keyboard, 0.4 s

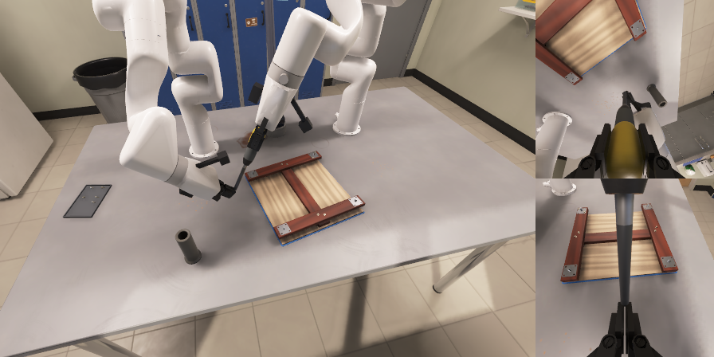R -132 529 479, 65 73 21, 30 0 -95, 2. L -32 364 510, -41 90 -12, -14 -20 -97, 34. Camera 658, -1 71 71, 100 2 0

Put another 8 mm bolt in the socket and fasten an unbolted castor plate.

R> a2 f1 s1 z16 L> d1 r1 x34
